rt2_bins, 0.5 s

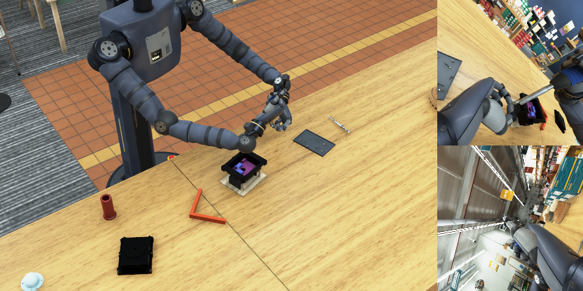R 598 86 345, -58 62 53, 78 60 15, 0, tips 70 92 79, 21 38 76, 5 31 68, -11 30 67, -28 41 75. L 591 118 130, -7 -97 -22, -96 0 29, 0, tips 18 -39 106, 20 -52 108, 7 -45 63, -10 -43 56, -22 -42 51. Base. Camera 1418 -1171 1415, -48 56 -67, 76 65 -1

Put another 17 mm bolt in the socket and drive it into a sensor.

0 128 128 128 128 128 128 255 128 128 128 128 128 128 128 128 128 128 128 128 128 128 128 128 128 128 127 128 128 255 128 128 128 128 128 128 128 128 128 128 128 128 128 128 128 128 128 128
